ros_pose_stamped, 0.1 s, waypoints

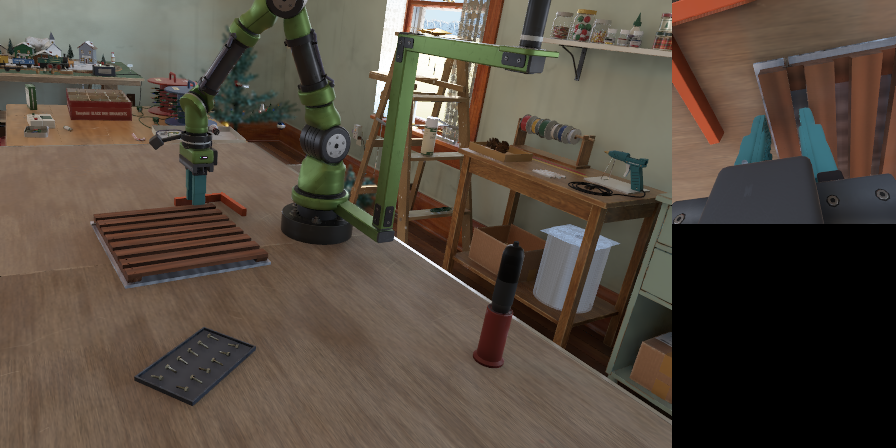R 247 -154 49, 0 0 -100, -7 100 0, 30. Camera 584 1042 476, -49 -80 -36, -87 48 11
pose: {position: {x: 0.2465, y: -0.1538, z: 0.0493}, orientation: {x: -0.035, y: 0.999, z: 0.002, w: 0.001}}
gripper: {position: 0.0296}

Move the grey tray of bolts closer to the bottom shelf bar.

pose: {position: {x: 0.2883, y: -0.1199, z: 0.0793}, orientation: {x: -0.092, y: 0.996, z: 0.004, w: 0.006}}
gripper: {position: 0.0696}
